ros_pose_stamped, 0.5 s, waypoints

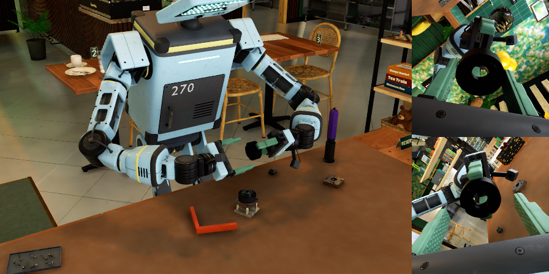R 480 -40 223, 0 100 0, 75 0 -66, 88. L 482 9 223, 0 -100 0, 66 0 75, 59. Camera 1559 -826 870, -78 47 -40, 52 86 -1
right_pose: {position: {x: 0.4800, y: -0.0403, z: 0.2232}, orientation: {x: -0.646, y: -0.292, z: -0.288, w: 0.644}}
right_gripper: {position: 0.0879}
left_pose: {position: {x: 0.4818, y: 0.0090, z: 0.2233}, orientation: {x: 0.663, y: 0.251, z: -0.249, w: 0.660}}
left_gripper: {position: 0.0595}

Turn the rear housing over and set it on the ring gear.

right_pose: {position: {x: 0.4805, y: -0.0056, z: 0.2237}, orientation: {x: -0.644, y: -0.288, z: -0.292, w: 0.646}}
left_pose: {position: {x: 0.4815, y: 0.0091, z: 0.2236}, orientation: {x: 0.662, y: 0.251, z: -0.249, w: 0.661}}
left_gripper: {position: 0.0495}
